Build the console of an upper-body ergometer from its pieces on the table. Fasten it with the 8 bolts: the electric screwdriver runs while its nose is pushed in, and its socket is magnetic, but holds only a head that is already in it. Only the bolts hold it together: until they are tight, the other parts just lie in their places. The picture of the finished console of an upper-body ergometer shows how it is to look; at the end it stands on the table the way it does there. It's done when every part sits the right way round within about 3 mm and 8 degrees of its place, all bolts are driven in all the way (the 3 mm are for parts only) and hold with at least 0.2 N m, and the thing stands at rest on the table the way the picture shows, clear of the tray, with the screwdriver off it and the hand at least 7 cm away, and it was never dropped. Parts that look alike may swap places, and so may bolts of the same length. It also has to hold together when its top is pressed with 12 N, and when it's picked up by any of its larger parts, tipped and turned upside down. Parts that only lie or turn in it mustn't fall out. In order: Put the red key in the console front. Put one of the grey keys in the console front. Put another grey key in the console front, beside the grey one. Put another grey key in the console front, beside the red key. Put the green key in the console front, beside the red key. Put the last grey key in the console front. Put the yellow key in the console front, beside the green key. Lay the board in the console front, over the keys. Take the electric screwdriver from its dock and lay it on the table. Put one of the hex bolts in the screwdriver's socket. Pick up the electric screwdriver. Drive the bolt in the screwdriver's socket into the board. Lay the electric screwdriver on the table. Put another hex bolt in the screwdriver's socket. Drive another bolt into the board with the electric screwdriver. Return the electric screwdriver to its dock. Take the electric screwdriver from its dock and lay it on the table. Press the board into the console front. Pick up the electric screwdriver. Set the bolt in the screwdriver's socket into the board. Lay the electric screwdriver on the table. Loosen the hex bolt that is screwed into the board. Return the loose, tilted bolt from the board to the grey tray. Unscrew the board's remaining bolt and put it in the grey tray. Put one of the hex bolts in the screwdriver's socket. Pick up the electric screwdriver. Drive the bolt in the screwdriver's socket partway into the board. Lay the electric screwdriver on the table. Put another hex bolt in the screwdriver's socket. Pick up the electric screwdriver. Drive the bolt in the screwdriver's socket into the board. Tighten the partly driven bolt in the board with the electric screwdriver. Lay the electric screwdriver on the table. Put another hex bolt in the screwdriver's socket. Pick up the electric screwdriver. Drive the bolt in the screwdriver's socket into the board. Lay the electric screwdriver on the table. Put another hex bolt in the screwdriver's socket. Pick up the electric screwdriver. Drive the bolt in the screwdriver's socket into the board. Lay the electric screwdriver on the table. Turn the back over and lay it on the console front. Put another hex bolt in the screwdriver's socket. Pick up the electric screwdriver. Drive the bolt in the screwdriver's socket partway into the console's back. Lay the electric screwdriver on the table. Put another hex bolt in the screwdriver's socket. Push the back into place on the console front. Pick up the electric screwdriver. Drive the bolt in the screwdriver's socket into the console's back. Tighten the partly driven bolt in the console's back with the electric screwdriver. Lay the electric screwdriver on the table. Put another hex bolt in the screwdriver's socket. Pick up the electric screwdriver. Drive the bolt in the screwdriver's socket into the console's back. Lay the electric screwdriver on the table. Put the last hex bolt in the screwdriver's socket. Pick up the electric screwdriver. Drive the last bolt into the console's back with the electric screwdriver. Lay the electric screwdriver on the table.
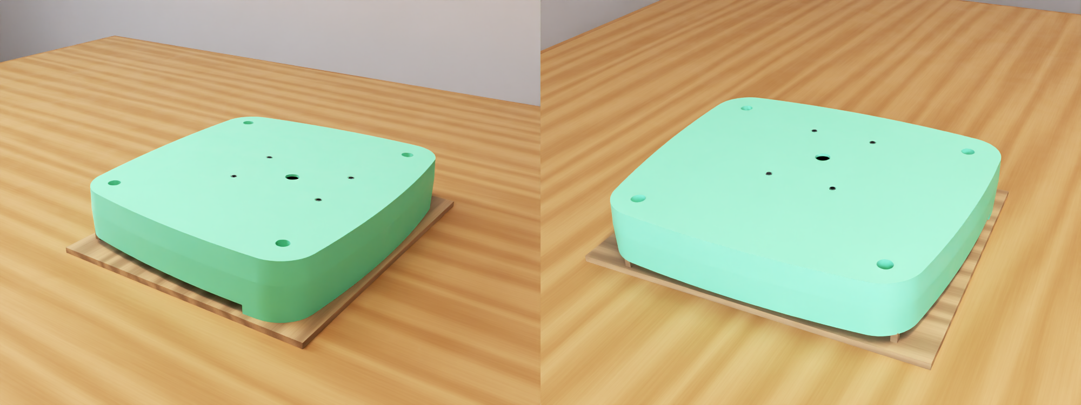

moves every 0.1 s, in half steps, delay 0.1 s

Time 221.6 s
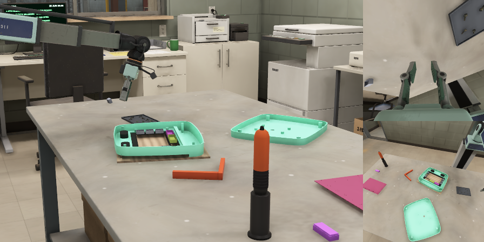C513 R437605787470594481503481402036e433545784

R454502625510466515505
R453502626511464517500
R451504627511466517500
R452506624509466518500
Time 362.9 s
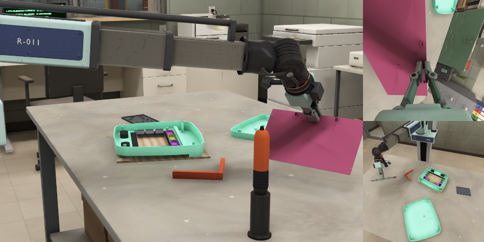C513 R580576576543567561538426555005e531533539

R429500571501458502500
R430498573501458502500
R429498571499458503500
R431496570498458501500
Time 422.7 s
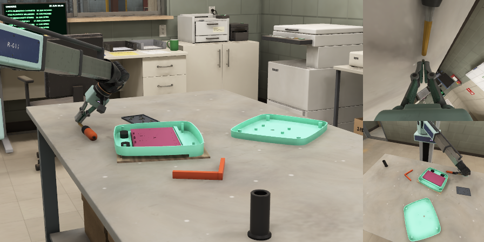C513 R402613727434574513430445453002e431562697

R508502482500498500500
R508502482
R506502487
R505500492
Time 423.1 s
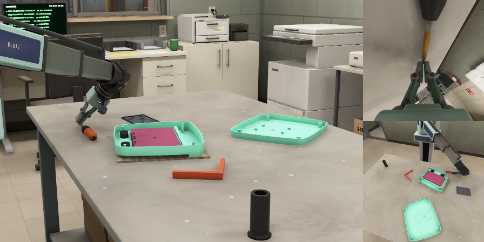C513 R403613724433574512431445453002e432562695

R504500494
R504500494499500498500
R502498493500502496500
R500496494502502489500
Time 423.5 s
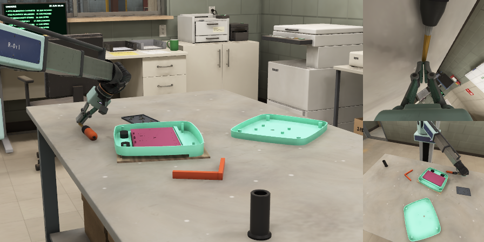C513 R404613723434574512431446453002e433562694

R500494494505504481500
R500494494508506471500
R498496494509508462500
R498496494509508456500
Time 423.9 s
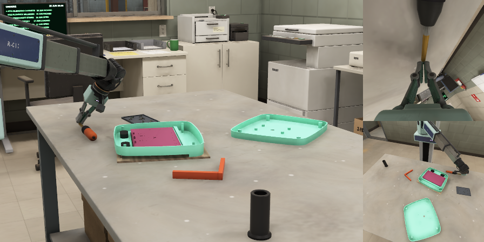C513 R404613722441579516425454453002e428559691

R495496498508508454500
R497496497508508454500
R495496498510506453500
R496498495512506454500
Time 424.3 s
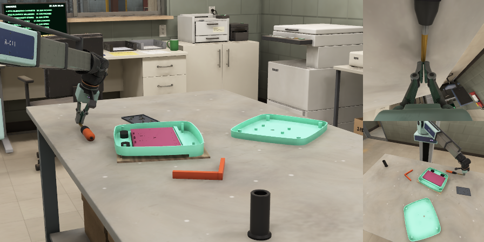C513 R404613722468592523412481456002e416553686

R496498495514506454500
R496498495515506456500
R496498495515506456500
R494500496516504457500
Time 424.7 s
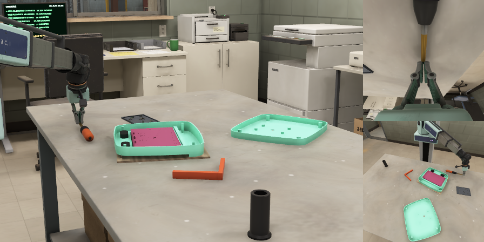C513 R404612721495595531409508459002e402551680

R496500495516504457500
R494500496515504456500
R494498496515504456500
R494500496513504456500
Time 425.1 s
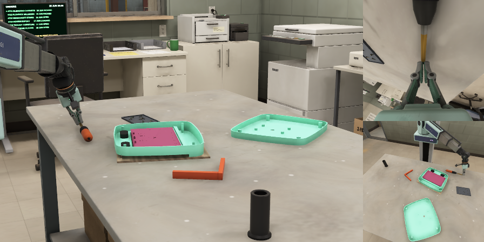C513 R404612720520590539414535463002e389553675

R494502496512502459500
R497502497505502470500
R499502498494500491500
R502502499484500513500
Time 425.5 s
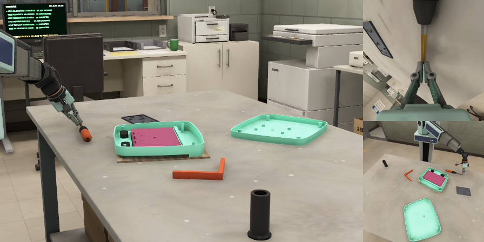C513 R404612720539581544423555467002e378558671

R506502500479500528500
R506500500478500537500
R506500500477500541500
R504500500480498542500
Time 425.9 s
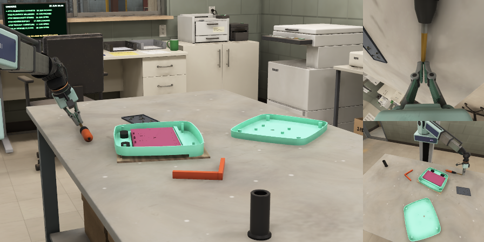C513 R404613720526591533416538462002e383554676

R504498505483498539500
R501498508486500531500
R499500509493500520500
R498500505
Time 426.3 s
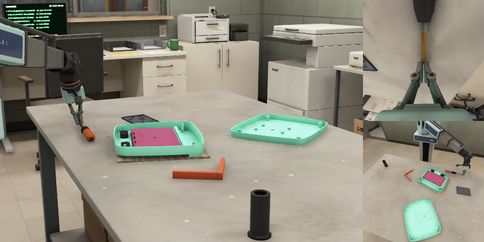C513 R404613720505597524410515458002e394551682

hold
R501500502500500500500
hold
hold
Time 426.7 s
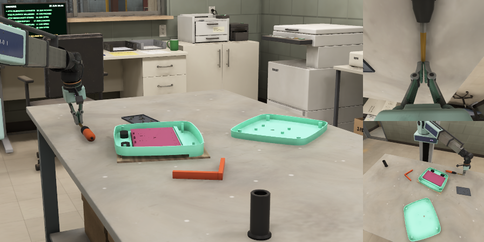C513 R404613721503597523410513458002e396550684

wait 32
R500500500500500500514
R500500500500500500505
hold
hold
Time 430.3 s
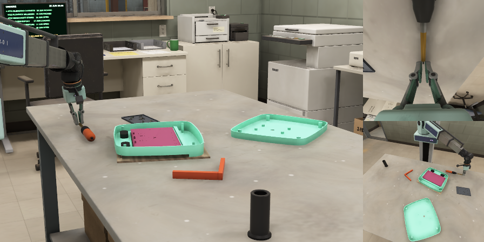C513 R404613721503597523410513458012e396550684

R500500500500500500503
R500488500
R499472503500500500508
R505462490496500501500
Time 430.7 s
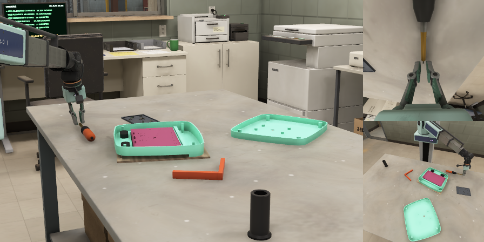C513 R404612721503597523410513458019e396550684

R513464467492502501511
R526478434484504504500
R538490406478506504509
R544498388474508506500
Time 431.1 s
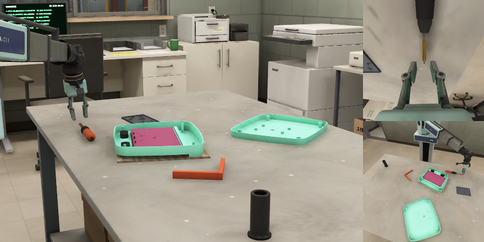C513 R407607714502598518409509459038e398544681

R547502385472508505503
R540502399476506505500
R531500421480504504500
R519500450
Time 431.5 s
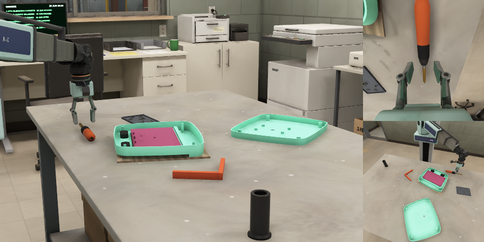C513 R414607695499600503408501461048e405543671

R509500475
hold
hold
hold
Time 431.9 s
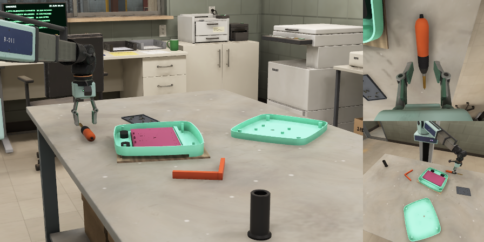C513 R416607690499600499408499462048e408543668

hold
hold
R500500500498500501500
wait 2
R500504500
R501514497
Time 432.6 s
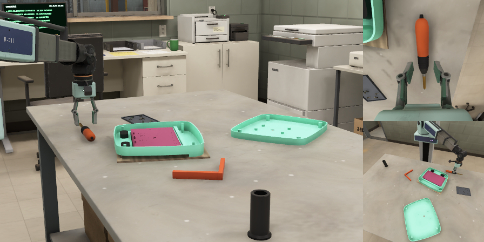C513 R416607690499600498408498462048e408543668

R500524496
R500534496
R501538497
R501534497
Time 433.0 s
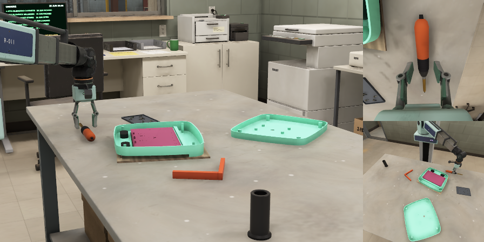C513 R416610690499600498408498462048e408546668

R502526499
R499516498
hold
hold
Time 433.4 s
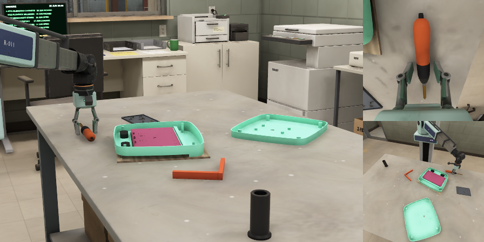C513 R416615689499600498408498462048e408550668

R500500500500502500460
R500500500500502500460
R500500500500500500460
R500500500500500500460
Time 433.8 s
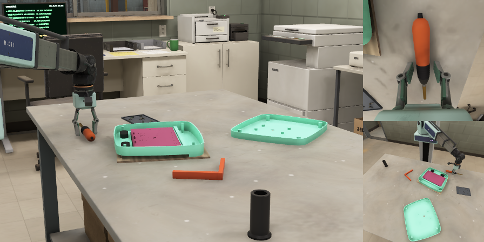C513 R416615689499600498407498463041e408550668

hold
hold
hold
hold
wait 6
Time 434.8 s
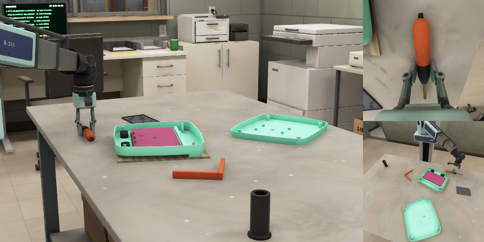C513 R416615689499600498407498463030e408550668

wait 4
R500500500
R500490500
R501474502
R504452500498498494500
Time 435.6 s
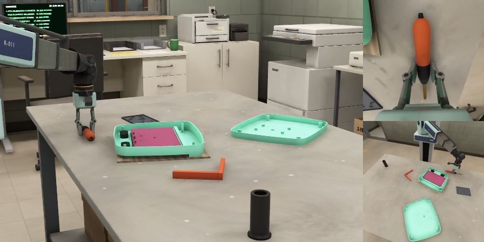C513 R416615689499600498407498463030e408550668

R512434497496494489500
R524432495491486476500
R538436494485476463500
R549444494479470452500
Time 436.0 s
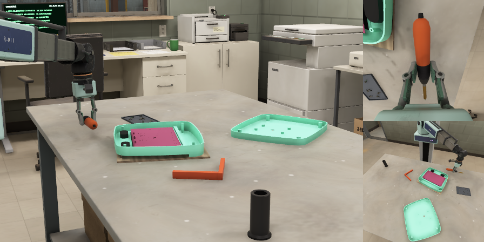C513 R418606689505600496409503459030e407542668

R555446493475468447500
R557448493473468446500
R558448495468468446500
R558448495466468447500
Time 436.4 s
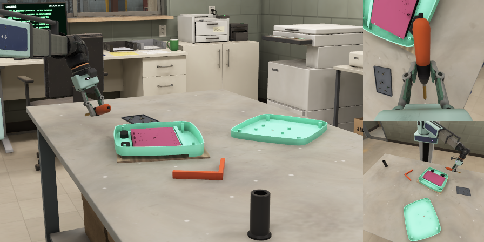C513 R429595688539591486424523440030e400538672

R558450495462470446500
R557450493460474447500
R555452493458476448500
R555450493457478450500
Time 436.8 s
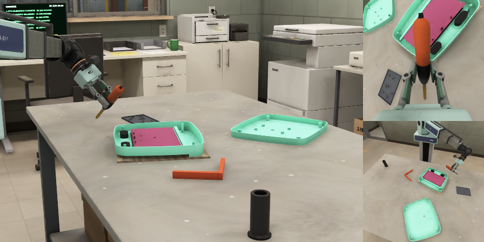C513 R440586687568570477444529422030e394540676

R555448493455480451500
R554448494453482452500
R552448495451486451500
R550450496451488451500
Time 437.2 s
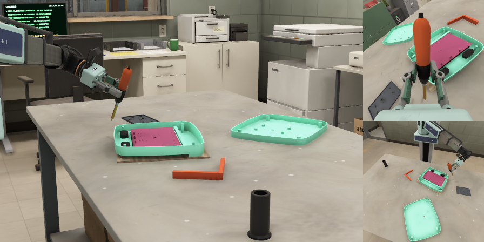C513 R450576686587540472462519410030e393547678

R550450496451492452500
R543466494458494458500
R532490494469498469500
R517516495479500480500
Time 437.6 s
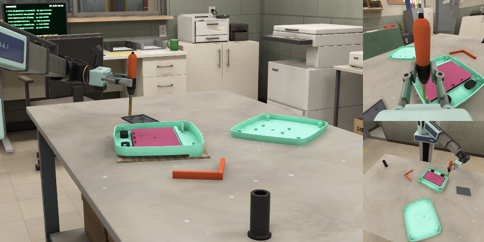C513 R458569685595507470470503405030e396557679

R508530499
R504530499
R502518499
hold
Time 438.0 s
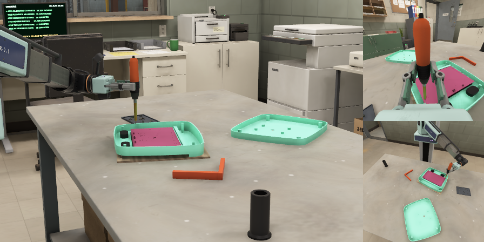C513 R460573685595499469469499405030e398566679

hold
hold
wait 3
R500498500499498498500
hold
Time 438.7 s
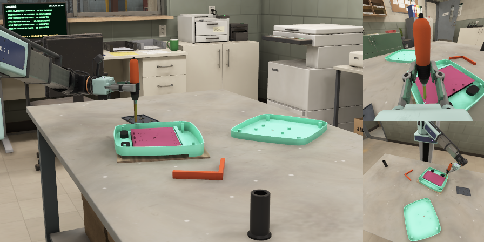C513 R460573685595499469469499405030e398566679

hold
hold
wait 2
R500500500
R500504500
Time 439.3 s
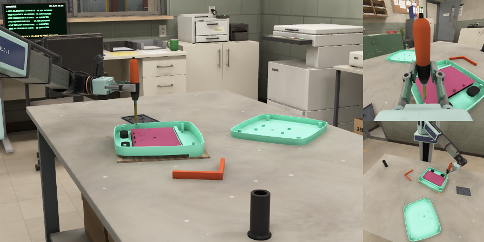C513 R460573685595499470470499405030e398567678

R499508498
R499510498
R499512498
R500510500
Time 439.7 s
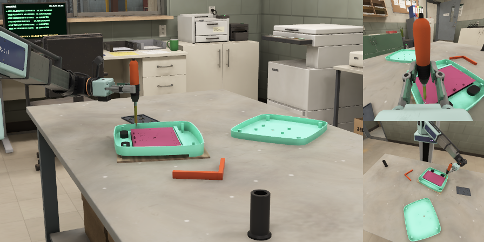C513 R460575684595498470470498405030e398568678

R500510500
R500506500
R500506500
R500504500
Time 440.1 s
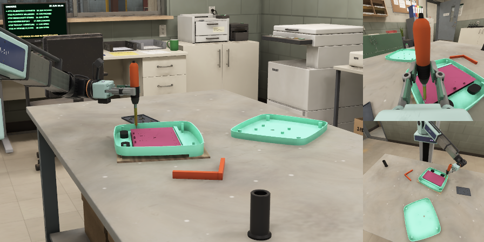C513 R460576684595498470470499405030e398569678

R500506500
hold
hold
hold
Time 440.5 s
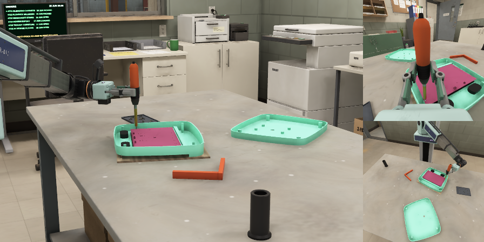C513 R460577684595498470470499405030e398570679

R500500500
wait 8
R499500503
hold
hold
